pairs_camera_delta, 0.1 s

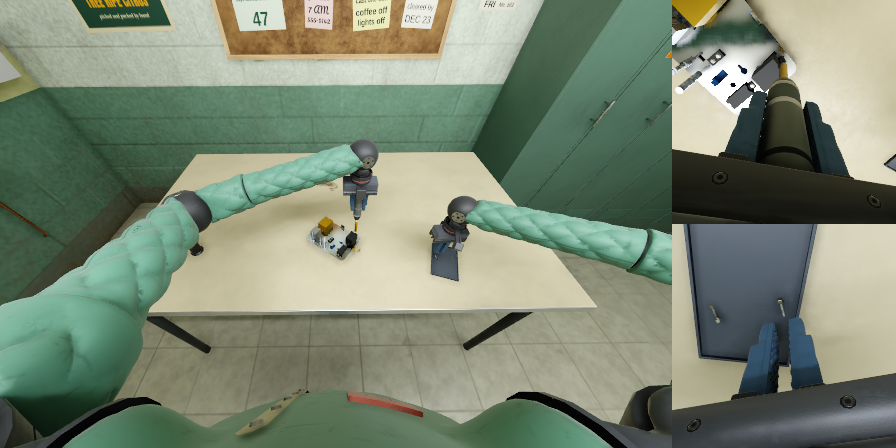R 387 95 841, -1 66 75, -100 3 -4, 11. L 79 -62 803, 0 66 75, 100 -1 1, 30. Base. Head -1 47. Camera 733, 0 -67 -74

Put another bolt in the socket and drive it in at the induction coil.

R: position x=+0 y=+0 z=+0 | L: position x=+0 y=+2 z=+3 rotation rx=+0.1 ry=+0.0 rz=+0.0 grip=-29 | base forward=+0 left=+0 turn_left=+0.0
